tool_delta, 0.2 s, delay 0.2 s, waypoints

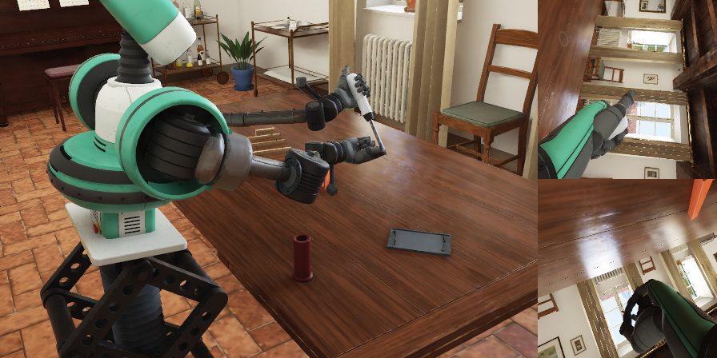R 308 549 1375, 97 -22 -7, 17 50 85, 0, tips 18 41 106, 19 53 108, 7 45 63, -10 43 56, -22 42 51. L 271 350 1481, 81 -59 9, -16 -37 -92, 0, tips 68 -94 79, 21 -35 77, 5 -29 66, -11 -27 62, -26 -32 68. Base. Camera 706, -2 41 91, 100 4 0

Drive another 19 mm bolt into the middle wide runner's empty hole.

R498501498500500501501t502513491i503485489m500500500r500500500l500499500 L501501500500499501500t496499502i500500494m500497494r500498496l500499497 B500500500
